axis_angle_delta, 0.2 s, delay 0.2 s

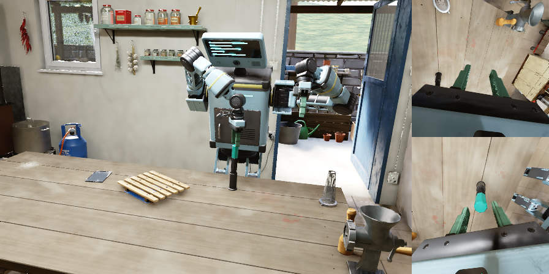R 352 35 251, 1 0 -100, -90 -44 -1, 51. L 457 330 441, 42 0 -91, 91 0 42, 44. Base. Camera 1877 245 691, -94 -22 -26, -24 97 3

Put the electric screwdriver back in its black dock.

right position: 0.1 0.1 4.0; rotation: -0.44 0.86 0.27 0.1
left position: 0.0 0.0 0.0
base: 0.0 0.0 0.0
